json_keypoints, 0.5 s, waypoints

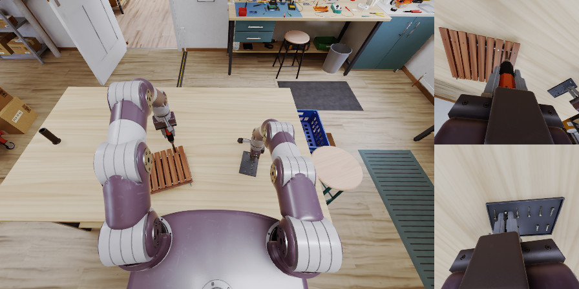R 543 -191 775, 0 0 -100, -99 12 0, 8. L 553 251 976, -1 1 -100, 33 -94 -1, 31. Base. Camera 15 2 1703, 55 1 -83, 2 -100 0
{"right": {"points": [543.5, -190.5, 895.0, 556.9, -192.3, 775.0, 529.3, -188.9, 775.1]}, "left": {"points": [555.0, 250.0, 1095.9, 561.8, 226.8, 975.7, 544.9, 274.5, 976.2]}, "base": [0.0, 0.0, 0.000]}

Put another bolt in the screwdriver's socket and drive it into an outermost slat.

{"right": {"points": [543.0, -190.5, 894.6, 556.9, -192.4, 774.5, 528.3, -188.9, 774.6]}, "left": {"points": [552.8, 252.0, 1095.9, 554.7, 242.7, 975.8, 548.0, 261.5, 975.9]}, "base": [0.0, -0.1, 0.000]}
